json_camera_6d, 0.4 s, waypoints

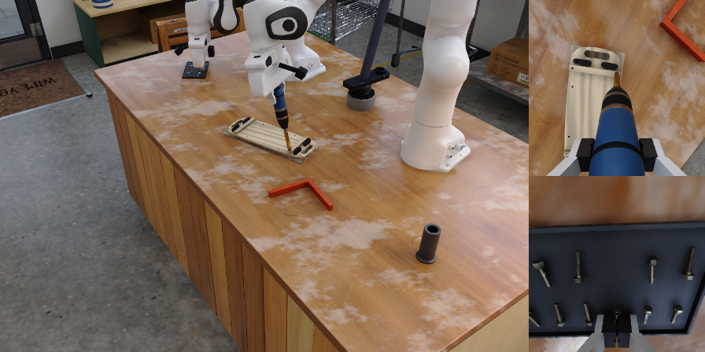R -254 -456 2100, 3 80 60, 5 -60 79, 2. L 38 -235 1493, 22 86 46, -46 51 -73, 37. Camera 917, -2 -80 -60
{"right": {"position": [-0.254, -0.456, 2.100], "rotation": [-0.998, -0.003, 0.058, 0.048, -0.605, 0.795], "gripper": 0.002}, "left": {"position": [0.038, -0.235, 1.493], "rotation": [0.861, 0.049, -0.506, -0.458, 0.507, -0.730], "gripper": 0.037}}

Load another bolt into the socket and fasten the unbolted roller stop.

{"right": {"position": [-0.254, -0.457, 2.100], "rotation": [-0.999, 0.004, 0.046, 0.034, -0.604, 0.797], "gripper": 0.000}, "left": {"position": [0.008, -0.240, 1.517], "rotation": [0.802, -0.121, -0.585, -0.465, 0.488, -0.739], "gripper": 0.000}}
